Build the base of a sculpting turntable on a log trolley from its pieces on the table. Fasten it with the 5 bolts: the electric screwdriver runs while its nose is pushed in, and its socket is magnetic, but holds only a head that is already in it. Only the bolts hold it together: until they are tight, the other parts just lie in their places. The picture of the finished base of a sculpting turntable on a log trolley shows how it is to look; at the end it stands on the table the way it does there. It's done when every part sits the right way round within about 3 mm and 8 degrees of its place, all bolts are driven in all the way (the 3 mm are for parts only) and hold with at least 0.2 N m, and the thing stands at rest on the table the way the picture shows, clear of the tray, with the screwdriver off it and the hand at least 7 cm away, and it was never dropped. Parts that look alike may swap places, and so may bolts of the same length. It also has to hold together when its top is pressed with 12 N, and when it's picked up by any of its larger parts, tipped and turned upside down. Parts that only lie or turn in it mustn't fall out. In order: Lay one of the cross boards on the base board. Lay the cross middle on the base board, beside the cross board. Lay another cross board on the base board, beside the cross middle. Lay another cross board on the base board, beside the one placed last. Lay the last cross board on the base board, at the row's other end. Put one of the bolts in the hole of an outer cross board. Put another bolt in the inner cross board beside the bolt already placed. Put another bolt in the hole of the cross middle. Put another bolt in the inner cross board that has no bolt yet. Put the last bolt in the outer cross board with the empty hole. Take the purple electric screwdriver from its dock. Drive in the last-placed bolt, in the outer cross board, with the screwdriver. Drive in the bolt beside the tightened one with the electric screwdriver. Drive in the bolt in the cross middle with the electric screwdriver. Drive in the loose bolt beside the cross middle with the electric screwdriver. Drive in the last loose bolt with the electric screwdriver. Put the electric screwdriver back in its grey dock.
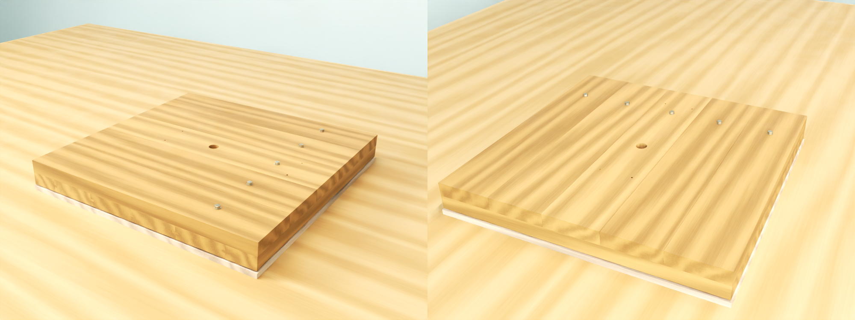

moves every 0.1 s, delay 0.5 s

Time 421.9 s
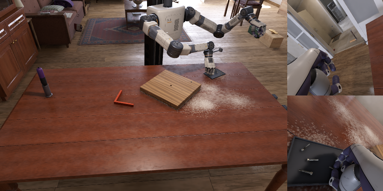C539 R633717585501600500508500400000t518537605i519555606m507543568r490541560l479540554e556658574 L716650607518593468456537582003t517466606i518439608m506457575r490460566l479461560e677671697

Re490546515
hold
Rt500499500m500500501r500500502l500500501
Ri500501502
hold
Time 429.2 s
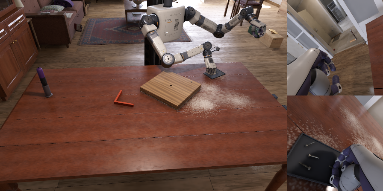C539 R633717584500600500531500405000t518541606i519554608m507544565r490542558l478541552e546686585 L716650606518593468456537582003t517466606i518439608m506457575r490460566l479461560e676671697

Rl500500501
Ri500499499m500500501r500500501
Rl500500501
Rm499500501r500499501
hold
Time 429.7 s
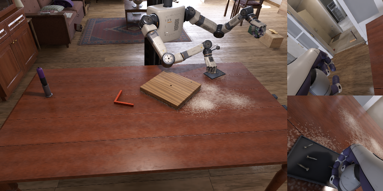C539 R633714584500600500531500405000t518541606i519554608m507544567r490541560l479540554e547685585 L716650606518593468456537582003t517466606i518439608m506457575r490460566l479461560e676671697

Rm500500501
hold
Rt500500499
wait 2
Rl500500501
Rt500501500
hold
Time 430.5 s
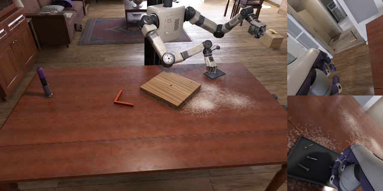C539 R633714584500600500531500405000t518541606i519554608m507544569r490541562l479540556e547685585 L716650606518593468456537582003t517466606i518439608m506457575r490460566l479461560e676671697

hold
hold
hold
hold
hold
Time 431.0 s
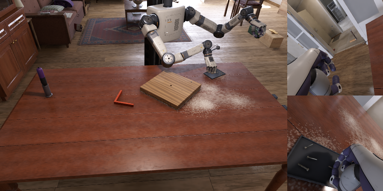C539 R633714584500600500531500405000t518541606i519554607m507544569r490541562l479540556e547685585 L716650606518593468456537582003t517466606i518439608m506457575r490460566l479461560e676671697

hold
hold
hold
Ri500498499
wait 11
R500498500 L497501499
R500495500 L490502498499501500500
R500487497499500502500 L479506495
R501478490499500504500 L466510492499502500500
R501469482499501507500e513472487 L456513489499502499500
R501462474499501510500e516455478 L451516488499502499500
R501457469498500512500e516440473 L449517487498502500500
R500457464498500513500e513434474 L449516488498503500500
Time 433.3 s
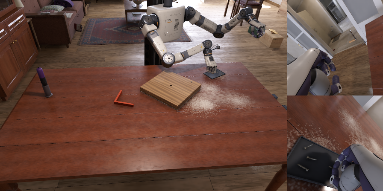C539 R633713583500600500531500405000t518541606i519554608m507544569r490541562l479540556e547685585 L714650606518593467457538582003t517466606i518439608m506457575r490460566l479461560e676672697

R498458462499501513500e510433479 L449515489
R495460462499501513500e507435484 L450515489499503500500
R492461462499501513500e504437489 L449516488499503500500
R489464462498500513500e501441493 L450516488499503500500
R485465461498501513500e499449496 L449515488498502500500e483518484
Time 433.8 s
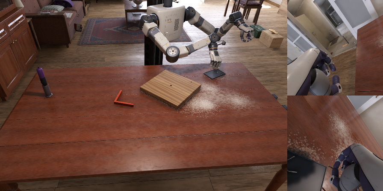C539 R633696573485599498530502405000t518541606i519554607m507544569r490541562l479540556e553669577 L692657600518592464459540582003t517466606i518439608m506457575r490460566l479461560e672680697

R482467459498501513500 L448517488498502500500
R478471458498501513500 L448517488498502500500
R473476458498500513500 L448516488499503500500
R467484460498500513500 L448516488499503499500
R462491464498501512500e482491489 L449516488499502499500
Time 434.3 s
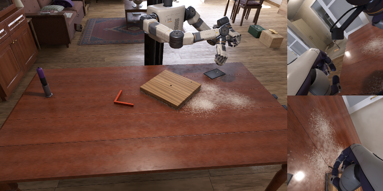C539 R628677554463593496528507404000t518541606i519554607m507544569r490541562l479540556e556638570 L667665595517591461463542583003t517466606i518439608m506457575r490460566l479461560e665688693

R459499468498501513500 L449516487498502500500
R458507474498500512500 L449515488498502500500
R458515480498500513500 L448515489499503500500
R458522487498501512500e476504487 L448515489499503499500
R460529493498501513500e480497490 L450516489499503499500e471510488
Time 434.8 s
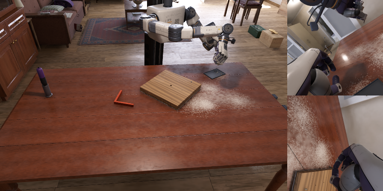C539 R614665534444583494525510404000t518541606i519554607m507544569r490541562l479540557e553626568 L642673589516589458467545583003t517466606i518439608m506457575r490460566l479461560e655697685

R463534499499500512500e484492493 L451516488498502500500e478504488
R466539505499500512500e492492497 L451516488498502500500e485499486
R467544510499501513500e497498499 L451517489498502500500
R472544514499501512500 L452516489499503500500
R478541515499501511500 L452515490499503500500e472507487
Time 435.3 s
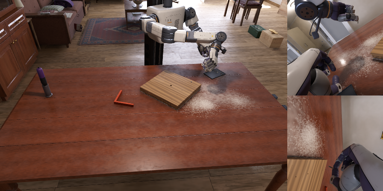C539 R593670524428569492521512403000t518541606i519554607m507544569r490541562l479540557e542626562 L616680584515588455471547583003t517466606i518439608m506457575r490460566l479461560e641705676

R484534512499501508500 L457512491
R491523506499500505500 L468509493499501500500
R497513502 L480505496499501500500
L491502499
hold
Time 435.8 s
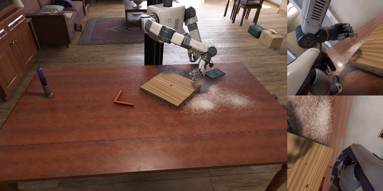C539 R577689528415552492518514403000t518541606i519554607m507544569r490541562l479540557e538625560 L592688578514587452474550583003t517466606i518439608m506457575r490460566l479461560e630707670

hold
hold
hold
hold
hold
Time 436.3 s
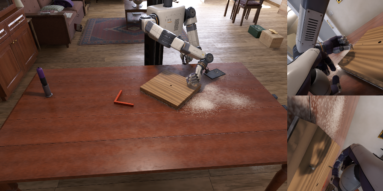C539 R573698530412547492517514402000t518541606i519554607m507544569r490541562l479540557e539632560 L580691576513586451475551582003t517466606i518439608m506457575r490460566l479461560e621708666

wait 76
R499501500
R499504500
R499508499e503502501
R500510499
R501510499
R501509500 L500501500
R500506499
R499504499
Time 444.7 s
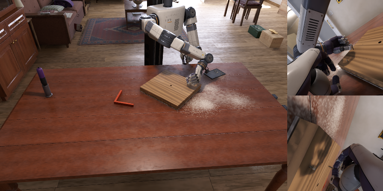C539 R573699530412547492517514402000t518541606i519554607m507544569r490541562l479540557e538632560 L580691576513586451475551582003t517466606i518439608m506457575r490460566l479461560e621708666

hold
R500502500
R501501500
R501501501
hold
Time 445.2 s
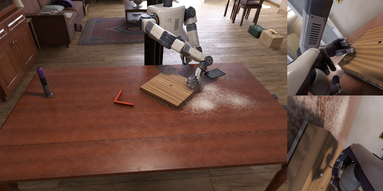C539 R573703529412547492517514402000t518541606i519554607m507544569r490541562l479540557e540634560 L580691576513586451475551582003t517466606i518439608m506457575r490460566l479461560e621708666

R499501501
hold
R499501499
Ri500499500
R500501500
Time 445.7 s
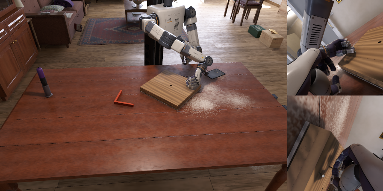C539 R573703529412547492517514402000t518541606i519554607m507544569r490541562l479540557e540635560 L580691576513586451475551582003t517466606i518439608m506457575r490460566l479461560e621708666

hold
hold
R501501501
R501501500
R501501499
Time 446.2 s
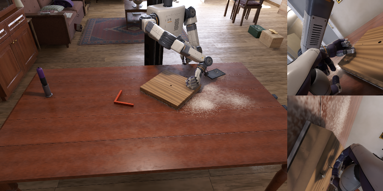C539 R573704529412547492517514402000t518541606i519554608m507544569r490541562l479540557e540635560 L580691576513586451475551582003t517466606i518439608m506457575r490460566l479461560e621708666

R501501498
R501501498
hold
R500500499
hold
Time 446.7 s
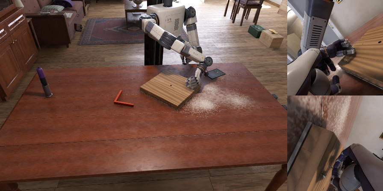C539 R573704530412547492517514402000t518541606i519554608m507544569r490541562l479540557e540635560 L580691576513586451475551582003t517466606i518439608m506457575r490460566l479461560e621708666

hold
hold
hold
hold
hold
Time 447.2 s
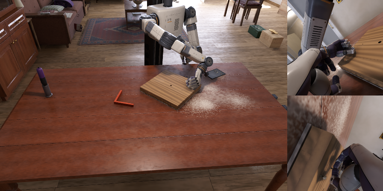C539 R574704529412547492517514402000t517541606i519554608m507544569r490541562l479540557e540636561 L580691576513586451475551582003t517466606i518439608m506457575r490460566l479461560e621708666

hold
hold
hold
hold
hold
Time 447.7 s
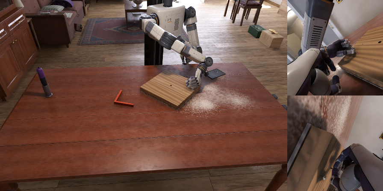C539 R573704529412547492517514402000t517541606i519554608m507544569r490541562l479540557e540636561 L580691576513586451475551582003t517466606i518439608m506457575r490460566l479461560e621708666

hold
hold
Ri500499499
hold
hold
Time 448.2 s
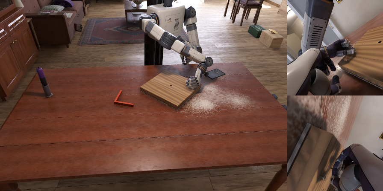C539 R573704529412547492517514402000t517541606i519554608m507544569r490541562l479540557e540636561 L580691576513586451475551582003t517466606i518439608m506457575r490460566l479461560e621708666

hold
hold
hold
hold
hold
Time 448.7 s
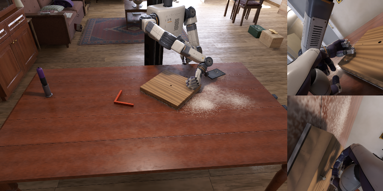C539 R573704529412547492517514402000t517541606i519554608m507544570r490541562l479540557e540636561 L580691576513586451475551582003t517466606i518439608m506457575r490460566l479461560e621708666

hold
hold
hold
hold
R500500501
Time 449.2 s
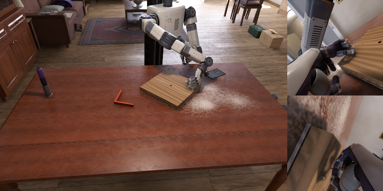C539 R573704529412547492517514402000t517541606i519554608m507544570r490541562l479540557e540636561 L580691576513586451475551582003t517466606i518439608m506457575r490460566l479461560e621708666

R501500502
R501500503
R502501503
R501501503
R501502502
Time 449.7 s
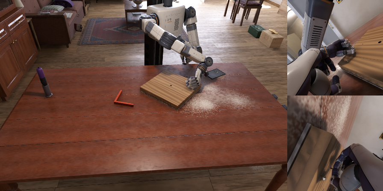C539 R573704529412547492517514402000t517541606i519554608m507544570r490540562l479540557e540636561 L580691576513586451475551582003t517466606i518439608m506457575r490460566l479461560e621708666

hold
R500501500i500499500
Rt500499500i500501500
Rt500497500i500503500
Rt500494500i499505500
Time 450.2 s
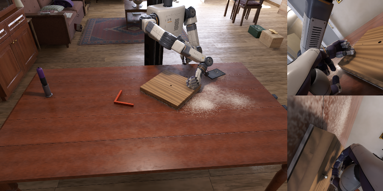C539 R574705530412547492517514402000t518541606i519554608m507544570r490540562l479540557e541636561 L580691576513586451475551582003t517466606i518439608m506457575r490460566l479461560e621708666

Rt500494500i499506500m500500502r500500502l500499501
Rt500495500m500500503r500500503l500499502
Rm500500503r500500503l500499502
Rm500500503r500500502l500500502
hold
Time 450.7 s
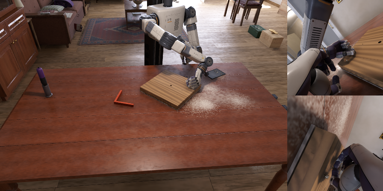C539 R574705530412547492517514402000t518539606i519556608m507544570r490540562l479540557e541636561 L580691576513586451475551582003t517466606i518439608m506457575r490460566l479461560e621708666

hold
hold
hold
hold
hold
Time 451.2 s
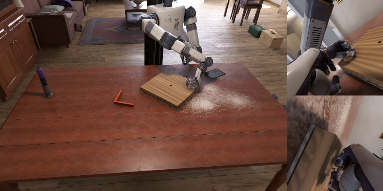C539 R574705530412547492517514402004t517533606i518561608m507544574r490540565l479539559e541636561 L580691576513586451475551582003t517466606i518439608m506457575r490460566l479461560e621708666

hold
hold
hold
hold
hold
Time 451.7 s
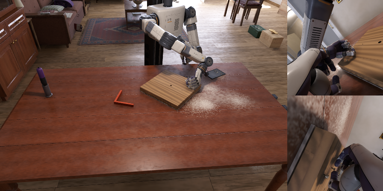C539 R574705530412547492517514402004t517533606i518561608m507544574r490540565l479539560e541636561 L580691576513586451475551582003t517466606i518439608m506457575r490460566l479461560e621708666

hold
hold
hold
hold
hold
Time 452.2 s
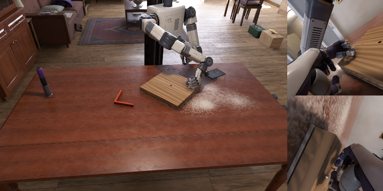C539 R574705530412547492517514402004t517533606i518561608m507544574r490540565l479539560e541636561 L580691576513586451475551582003t517466606i518439608m506457575r490460566l479461560e621708666

hold
hold
hold
hold
hold
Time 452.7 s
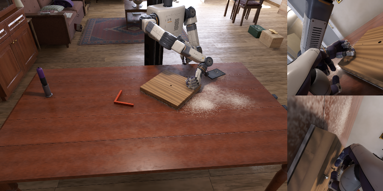C539 R574705530412547492517514402004t517533606i518561608m507544574r490540565l479539560e541636561 L580691576513586451475551582003t517466606i518439608m506457575r490460566l479461560e621708666

hold
hold
hold
hold
hold
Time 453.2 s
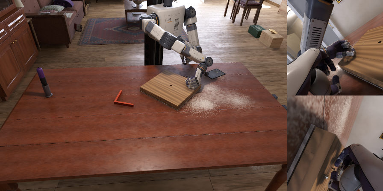C539 R574705530412547492517514402004t517533606i518561608m507544574r490540565l479539560e541636561 L580691576513586451475551582003t517466606i518439608m506457575r490460566l479461560e621708666

hold
hold
hold
hold
hold
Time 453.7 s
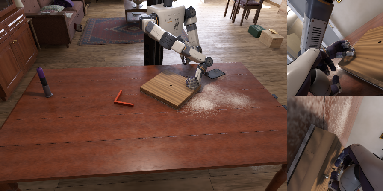C539 R574705530412547492517514402004t517533606i518561608m507544574r490540565l479539560e541636561 L580691576513586451475551582003t517466606i518439608m506457575r490460566l479461560e621708666

hold
hold
hold
hold
hold
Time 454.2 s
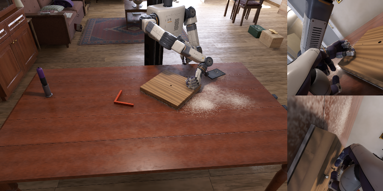C539 R574705530412547492517514402004t517533606i518561608m507544574r490540565l479539560e541636561 L580691576513586451475551582003t517466606i518439608m506457575r490460566l479461560e621708666

hold
hold
hold
hold
hold
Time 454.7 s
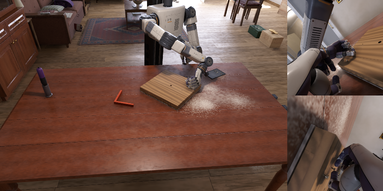C539 R574705530412547492517514402004t517533606i518561608m507544574r490540565l479539560e541636561 L580691576513586451475551582003t517466606i518439608m506457575r490460566l479461560e621708666

hold
hold
hold
hold
hold
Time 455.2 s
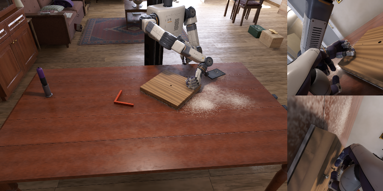C539 R574705530412547492517514402004t517533606i518561608m507544574r490540565l479539560e541636561 L580691576513586451475551582003t517466606i518439608m506457575r490460566l479461560e621708666

hold
hold
hold
hold
hold
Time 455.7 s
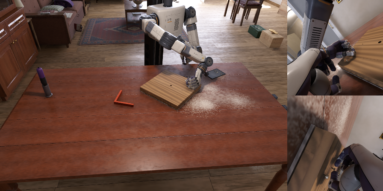C539 R574705530412547492517514402004t517533606i518561608m507544574r490540565l479539560e541636561 L580691576513586451475551582003t517466606i518439608m506457575r490460566l479461560e621708666

hold
hold
hold
hold
hold
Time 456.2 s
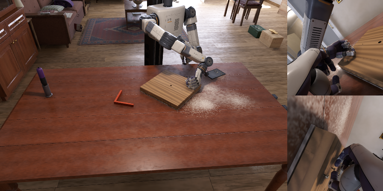C539 R574705530412547492517514402004t517533606i518561608m507544574r490540565l479539560e541636561 L580691576513586451475551582003t517466606i518439608m506457575r490460566l479461560e621708666

hold
hold
hold
hold
hold
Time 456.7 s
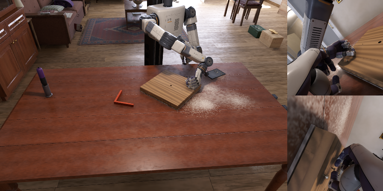C539 R574705530412547492517514402004t517533606i518561608m507544574r490540565l479539560e541636561 L580691576513586451475551582003t517466606i518439608m506457575r490460566l479461560e621708666

hold
hold
hold
hold
R501499500 L503500501
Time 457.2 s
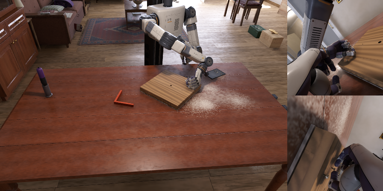C539 R574705530412547492517514402004t517533606i518561608m507544574r490540565l479539560e541636561 L580691576513586451475551582003t517466606i518439608m506457575r490460566l479461560e621708666

R503495500 L510500503501499501500
R505490500 L520500507501496501500
R508483500500499499500 L534499511502494502500e516501511
R509478501500498496500 L545499514503492503500
R509475500501495492500e489478495 L552499516503491504500
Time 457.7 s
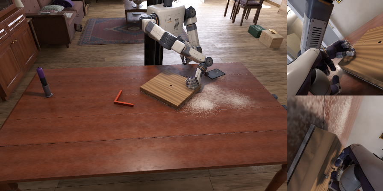C539 R574705530412547492517514402004t517533606i518561608m507544574r490540565l479539560e541636561 L580691576513586451475551582003t517466606i518439608m506457575r490460566l479461560e621708666

R506474499501493488500 L553499517504490504500e524498520
R504474498501491485500e472474491 L553498519504490503500
R502476498502490484500 L555499520504490503500
R503474496502490483500 L555498521503490503500
R501475496502490483500 L556500523503490503500
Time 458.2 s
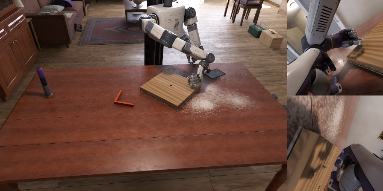C539 R577698530414550490519514403004t517533606i518561608m507544574r490540565l479539560e541633561 L595691581514588454467547581003t517466606i518439608m506457575r490460566l479461560e627708670

R500474495502490482500 L554500522504490503500e523493525
R499474494502490482500 L553500521504490503500
R499475493502490482500 L553500522504490504500
R498476493502490483500 L554499525503489504500
R497476493502489483500e456494501 L553498527503490504500e519488528
